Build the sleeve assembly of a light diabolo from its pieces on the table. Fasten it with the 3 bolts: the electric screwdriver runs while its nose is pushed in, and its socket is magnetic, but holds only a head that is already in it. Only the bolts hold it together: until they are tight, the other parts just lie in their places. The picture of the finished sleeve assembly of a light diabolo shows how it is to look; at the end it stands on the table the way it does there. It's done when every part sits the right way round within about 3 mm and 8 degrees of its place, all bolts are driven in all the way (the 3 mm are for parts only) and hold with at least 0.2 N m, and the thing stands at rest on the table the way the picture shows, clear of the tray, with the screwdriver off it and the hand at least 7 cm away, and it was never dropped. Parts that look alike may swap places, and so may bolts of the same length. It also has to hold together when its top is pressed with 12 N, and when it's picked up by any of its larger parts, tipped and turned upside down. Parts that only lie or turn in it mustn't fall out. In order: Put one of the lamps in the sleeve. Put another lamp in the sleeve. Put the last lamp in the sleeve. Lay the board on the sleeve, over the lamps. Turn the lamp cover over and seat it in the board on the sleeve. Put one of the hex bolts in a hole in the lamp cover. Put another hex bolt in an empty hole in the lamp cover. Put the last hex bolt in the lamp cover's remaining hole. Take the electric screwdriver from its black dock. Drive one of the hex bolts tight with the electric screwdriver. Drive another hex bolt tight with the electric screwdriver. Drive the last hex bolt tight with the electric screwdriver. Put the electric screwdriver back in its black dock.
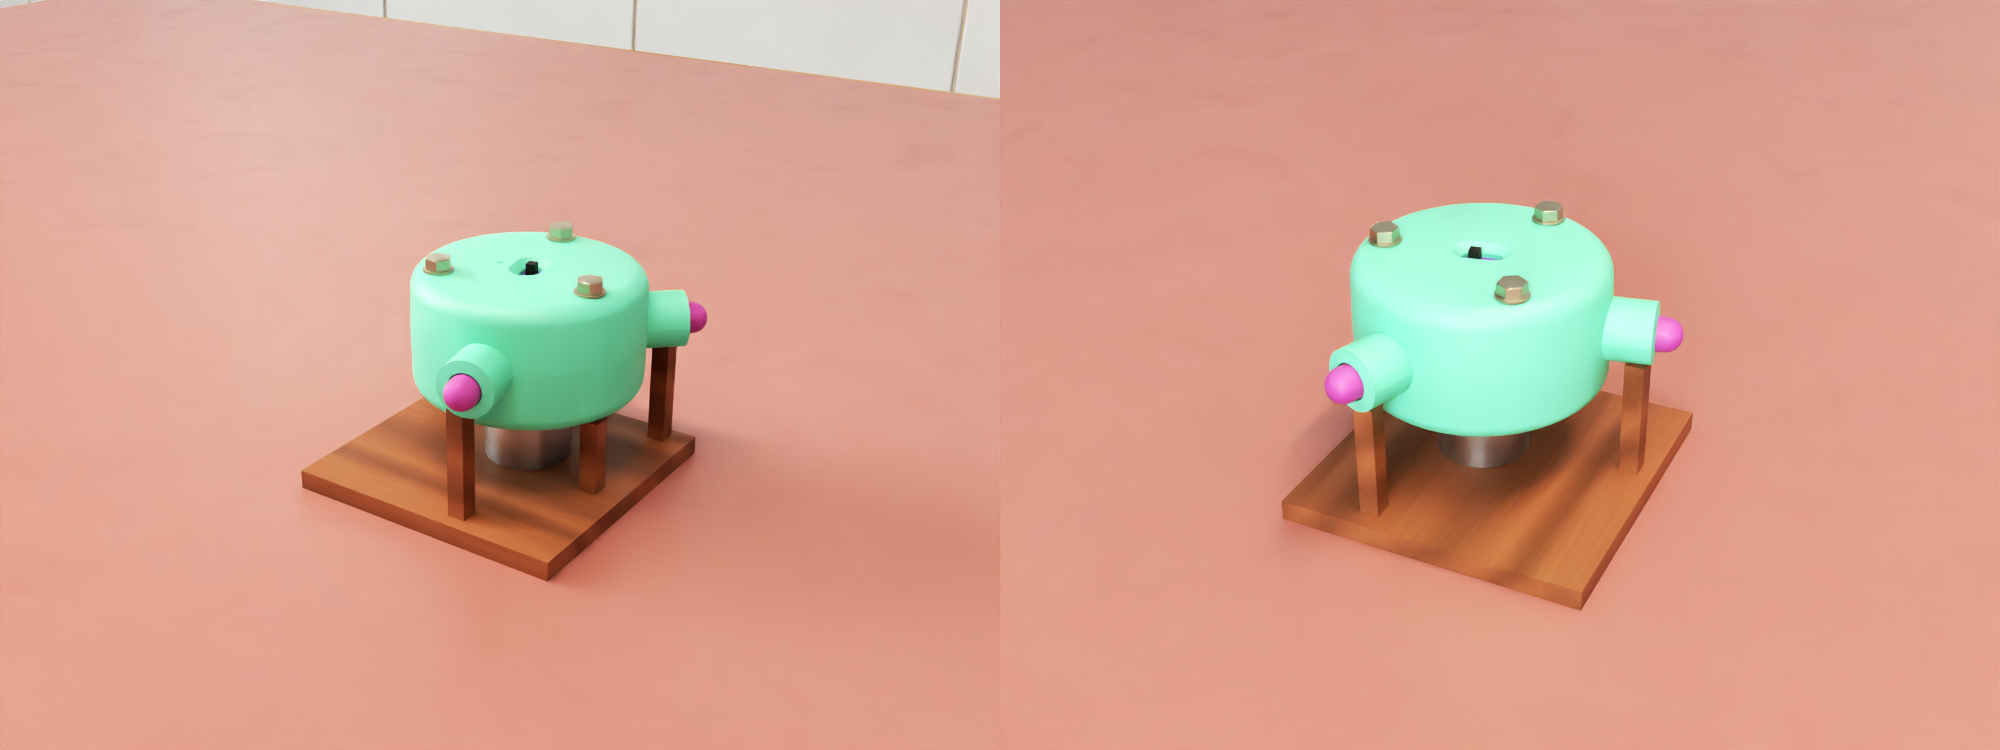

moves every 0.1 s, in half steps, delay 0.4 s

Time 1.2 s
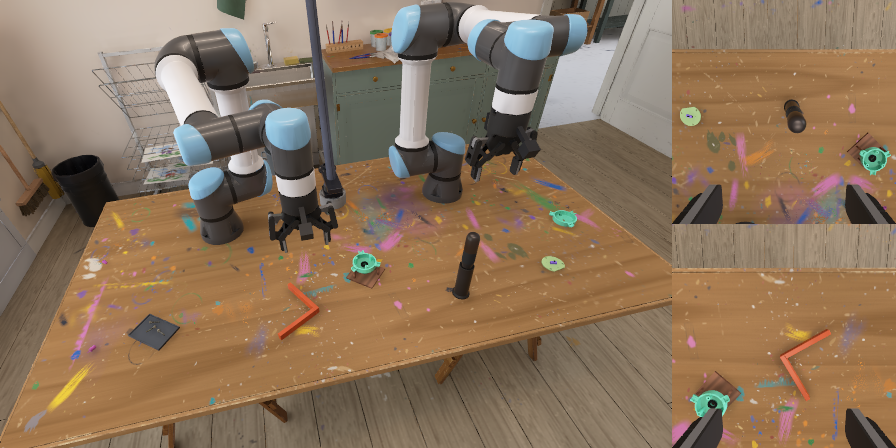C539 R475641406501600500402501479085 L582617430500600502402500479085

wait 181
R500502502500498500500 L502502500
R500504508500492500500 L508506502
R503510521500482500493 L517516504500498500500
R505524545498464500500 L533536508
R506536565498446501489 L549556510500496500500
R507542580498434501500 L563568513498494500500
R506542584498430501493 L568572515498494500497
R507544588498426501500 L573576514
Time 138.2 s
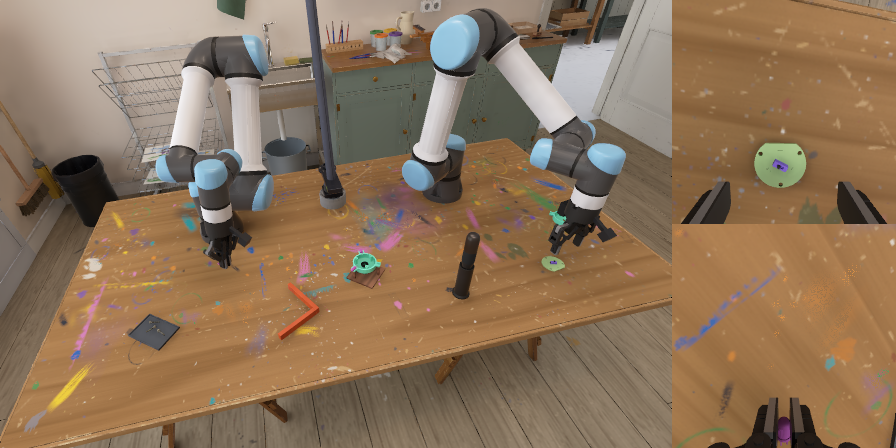C539 R412688444491599490458487410008 L651690446499600499407499462076

R611502501497498497500
R609504500496498499500
R605504501496496499500
R604504503497496497500
R606504504497496497500
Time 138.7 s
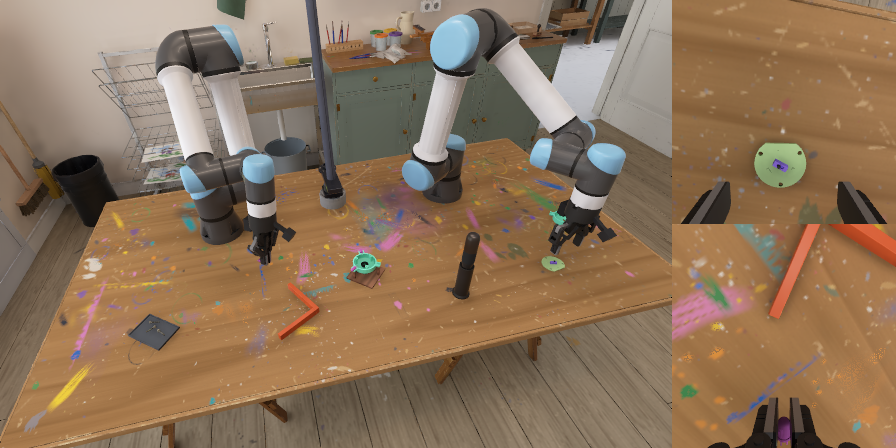C539 R441688446491599487461484409008 L651690446499600499407499462076

R609506502
R607506502497498497500
R605506501496496499500
R611508501496496499500
R609506500
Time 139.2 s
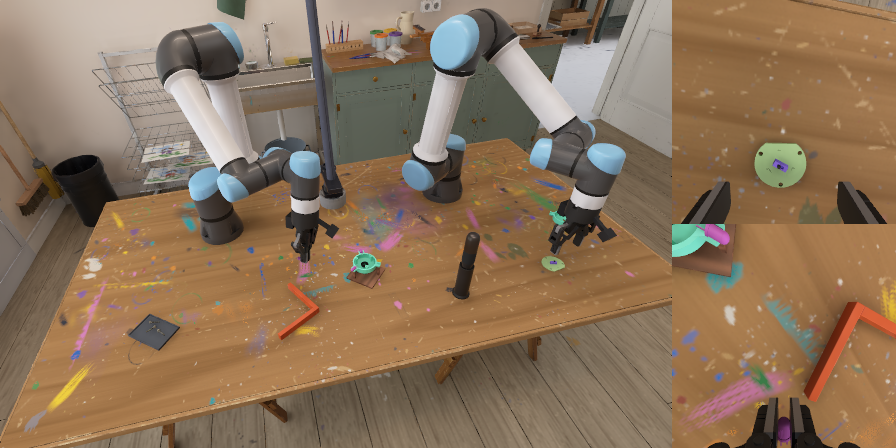C539 R470689447490598483463481409008 L651690446499600499407499462076

R609502502497498497500
R605500501496496499500
R598504502496496499500
R577512498
R550520498
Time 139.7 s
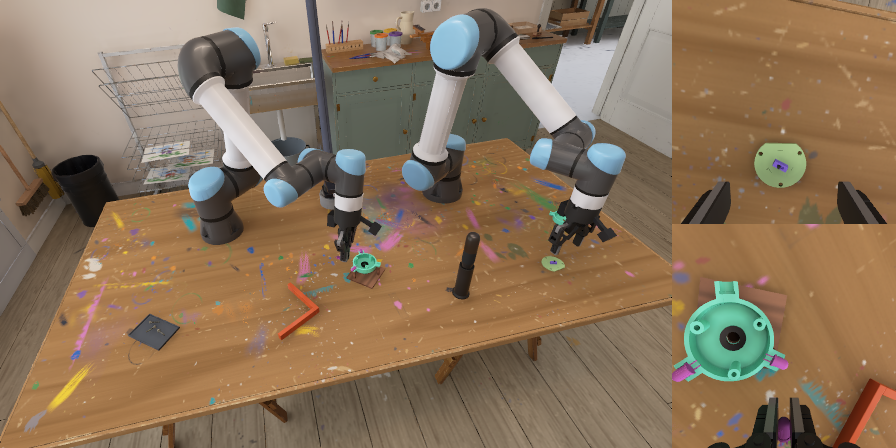C539 R498690448490597480465478409008 L651690446499600499407499462076

R527520498
R511516499
R502508499
hold
hold
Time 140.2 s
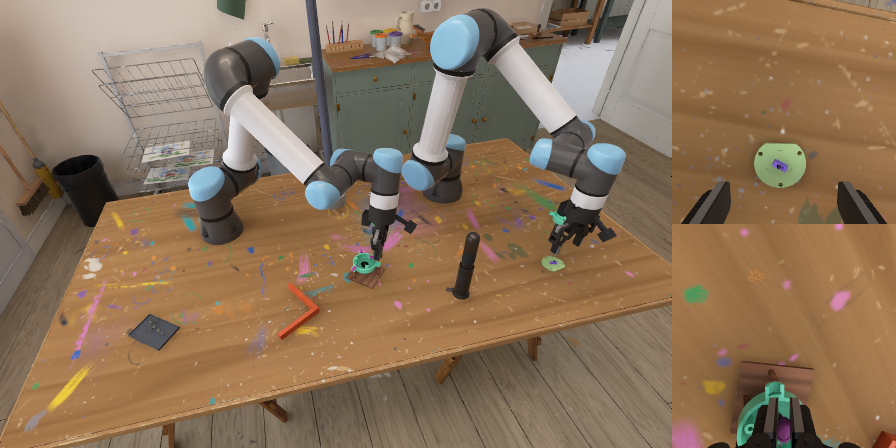C539 R520692448490597478467476409008 L651690446499600499407499462076

hold
hold
hold
hold
hold
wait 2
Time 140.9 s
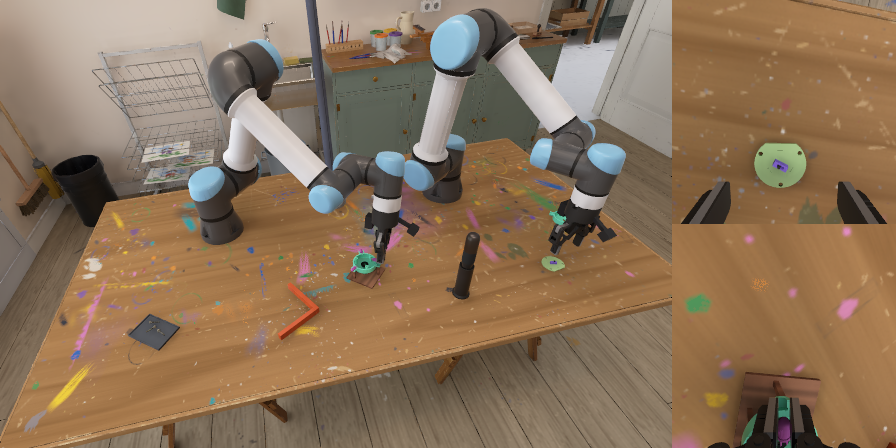C539 R522694448491597478467476409008 L651690446499600499407498462076

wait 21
R502502499500500502500
R507504498
R511506497499498504500
R514508493499498506500
R514508493
R509508496
R502508499
R500508500
R498506501
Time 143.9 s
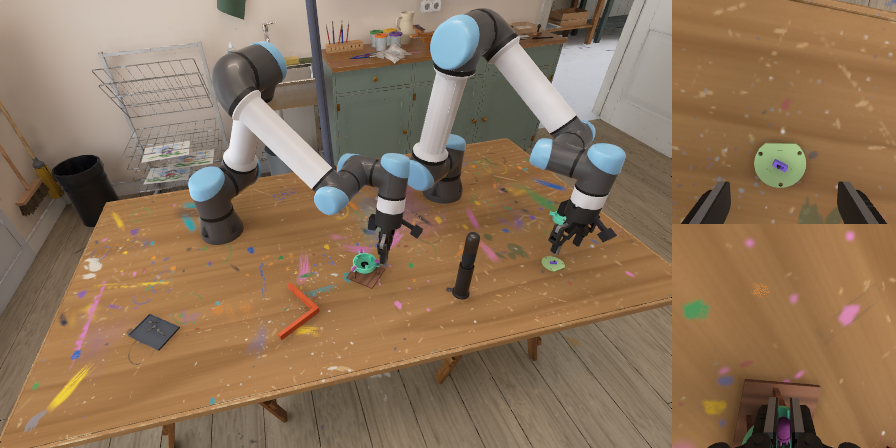C539 R524695447488597477469474409008 L651690446499600499407498462076

hold
R496502501
R496504501
hold
R500504500
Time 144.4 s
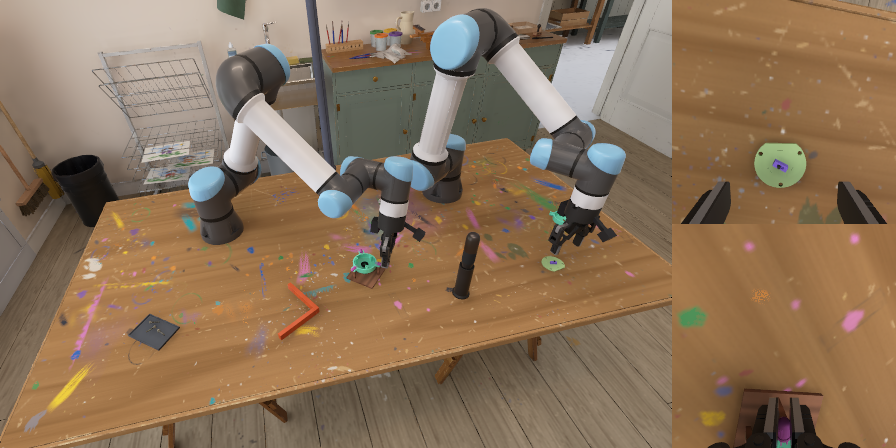C539 R525698447488596477469474409008 L651690446499600499407498462076

hold
hold
hold
hold
hold
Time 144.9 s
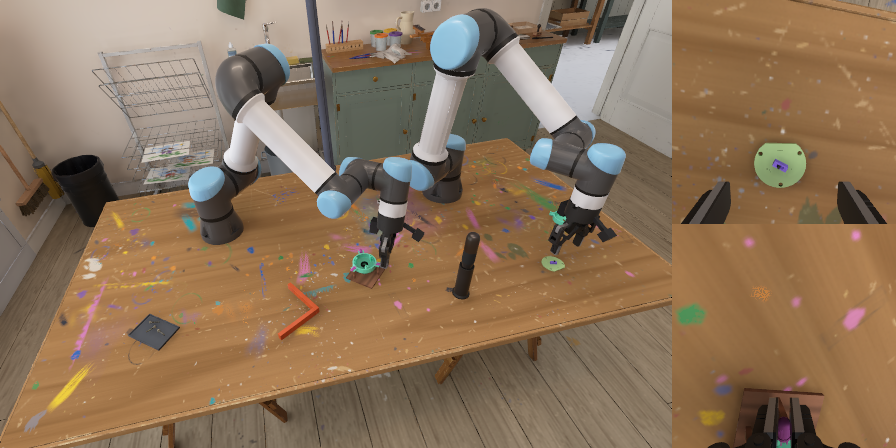C539 R524698447488596477469474409008 L651690446499600499407498462076

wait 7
R498504500500500500504
hold
hold
hold
R502500500500500500503
hold
R500498500
R500492502
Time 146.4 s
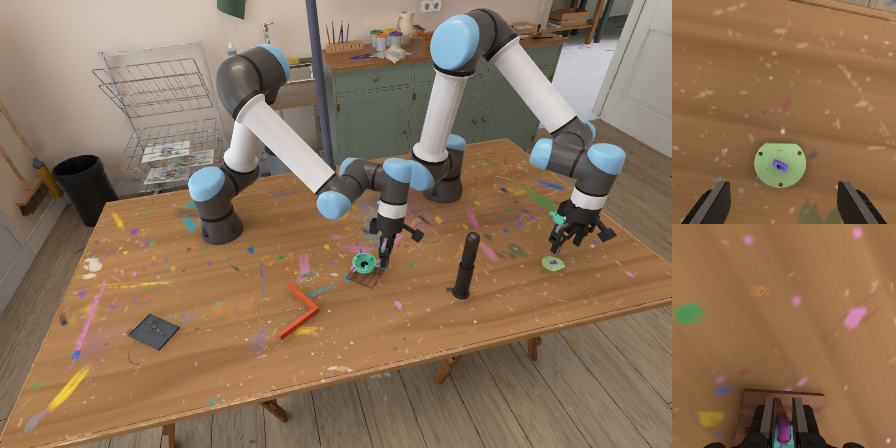C539 R524699447488596477469474409013 L651690446499600499407498462076

R503484505
R508474508
R515466516
R520472534
R522486551
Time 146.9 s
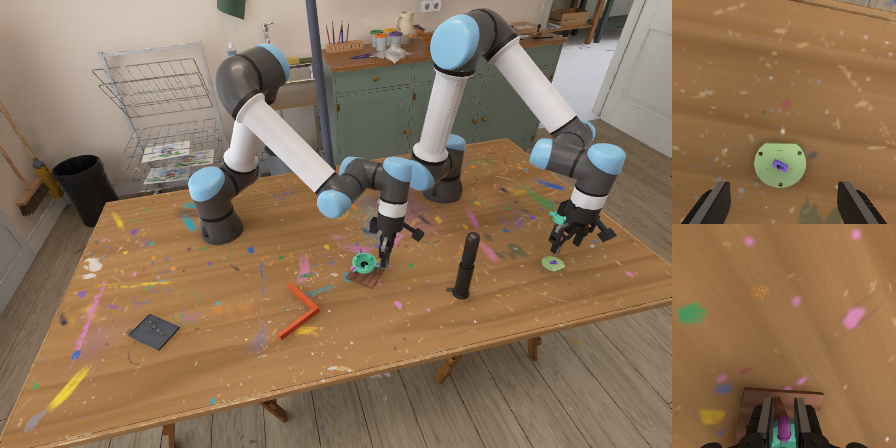C539 R524697447488596477469474409016 L651690446499600499407498462076

R518496546
R513500532
R504502516
hold
R500500500
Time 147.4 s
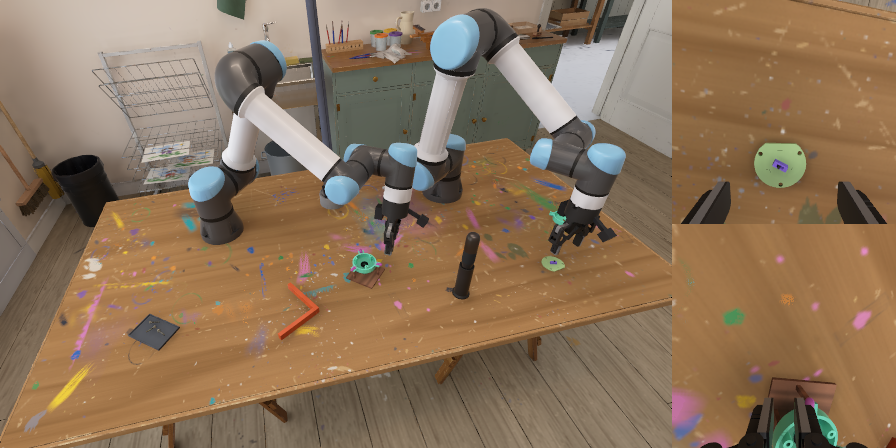C539 R529691456488596476469474409016 L651690446499600499407498462076

hold
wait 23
R498500493
R494500484500502500500
R485500469
R479502453498502500504
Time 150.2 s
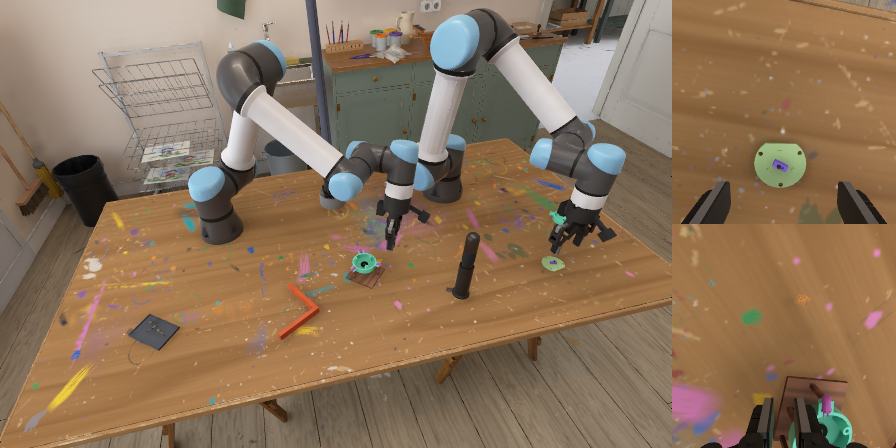C539 R530692459487596477469474409016 L651690446499600499407498462076

R480508454498502501500
R485516468500502502497
R492516482500502500500
R496514491
hold
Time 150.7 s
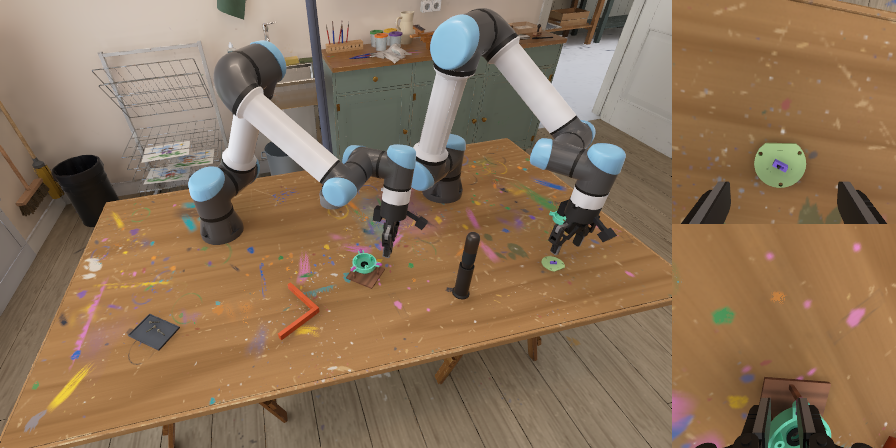C539 R527692451487596476467473409019 L651690446499600499407498462076

hold
hold
hold
hold
hold
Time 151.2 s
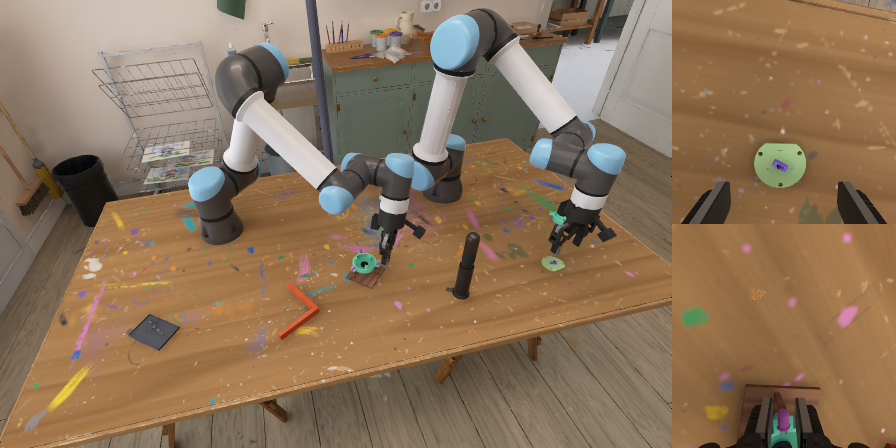C539 R525695447487596476466473410017 L651690446499600499407498462076

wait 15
R500502500
R498506500
R498510500500498500500
R498512500
R499510498
R499508498502500500500
R500506500
hold
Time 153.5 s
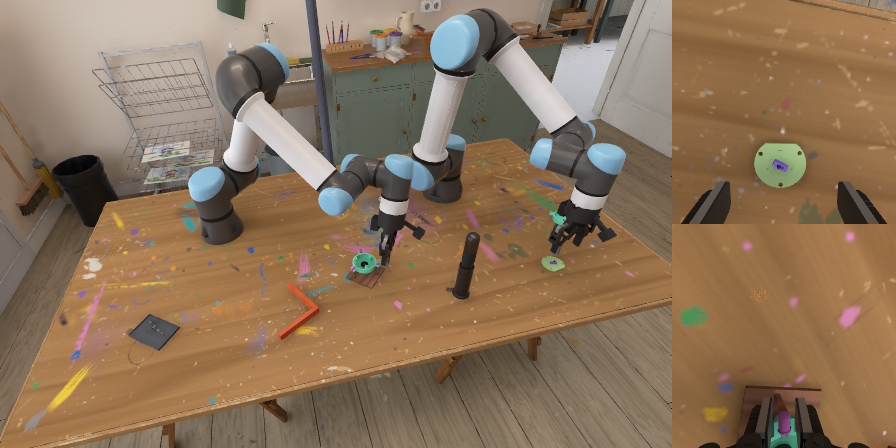C539 R525697447487596476467473409017 L651690446499600499407498462076

R500500500
hold
hold
R500500500500500500495
hold
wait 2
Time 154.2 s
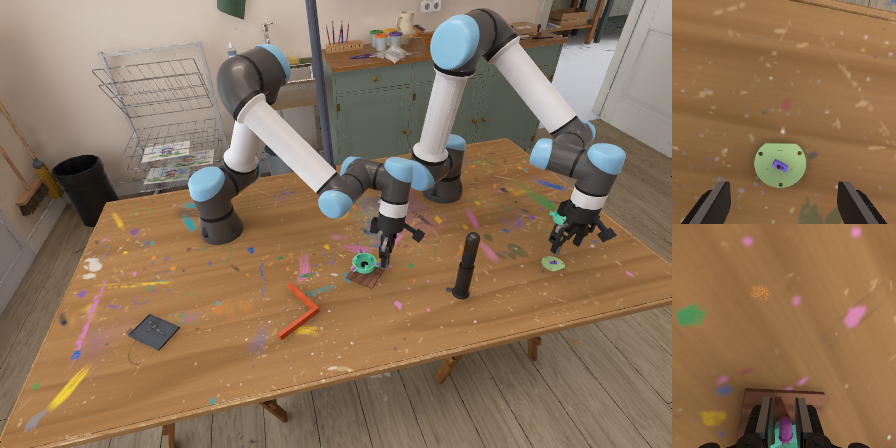C539 R525698447487596477467474409017 L651690446499600499407498462076

R500500500500500500497
R500500500500500500507
R500500500500500500497
hold
hold
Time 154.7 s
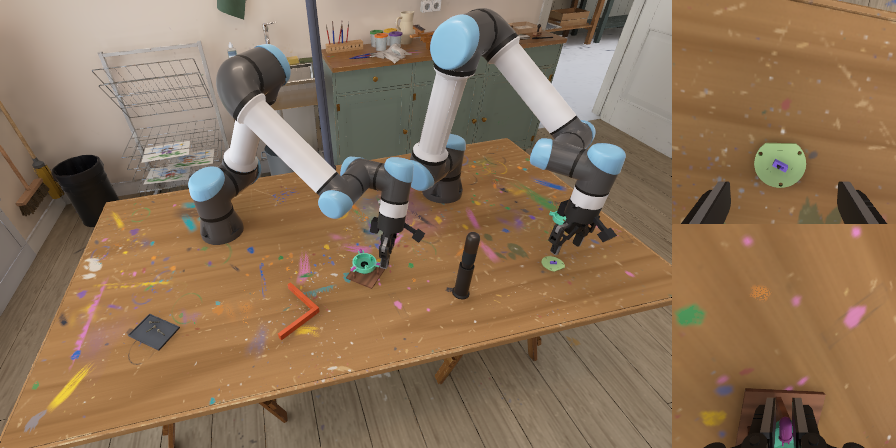C539 R525698447487596477467474409012 L651690446499600499407498462076

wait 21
R500498500
R500496500
R500490500
R500486500
R500484500498500500500
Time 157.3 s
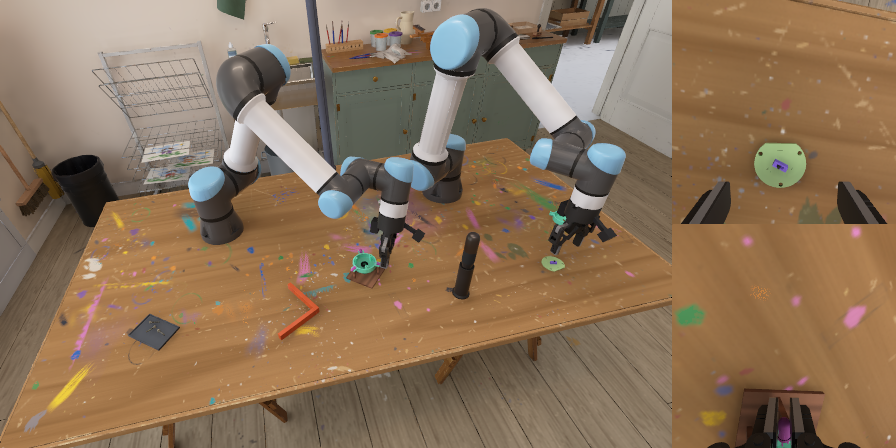C539 R525698447487596477467474409009 L651690446499600499407498462076

R495488503491500502500
R492492506483500502500
R491496510479500503500
R489498510477502502500
R492500508479502503500
